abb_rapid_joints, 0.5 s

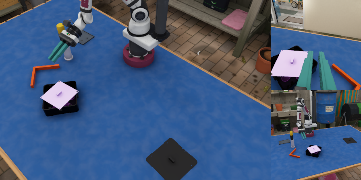R joints 42 28 141 110 71 -13, 410 -148 178, 92 7 -38, 9 -100 3, 12. Camera 776 697 961, -47 -44 -77, -68 73 0
MoveAbsJ [41.5,28.2,141.2,110.3,71.2,-12.7], vmax, fine, tool0;
g_MoveTo 12.0;

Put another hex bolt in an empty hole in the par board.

MoveAbsJ [53.2,9.7,125.2,66.0,55.5,40.7], vmax, fine, tool0;
g_MoveTo 17.0;
